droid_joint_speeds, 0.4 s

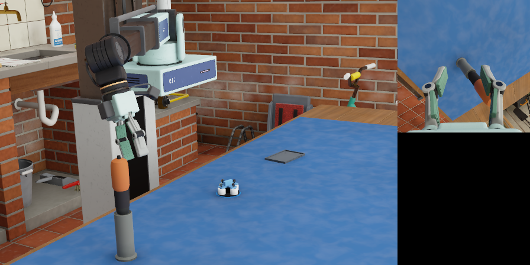R joints 61 91 197 194 16 -79 47, 543 -756 969, 34 -6 -94, 88 -32 34, 58. Torso joints 677. Base. Camera 1467 -1854 1379, -55 80 -25, 83 55 -4

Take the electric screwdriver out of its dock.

[-0.03, 0.09, 0.046, 0.047, -0.18, -0.22, -1.21, 0.40, 0.000, 0.000, 0.000, 0.000]
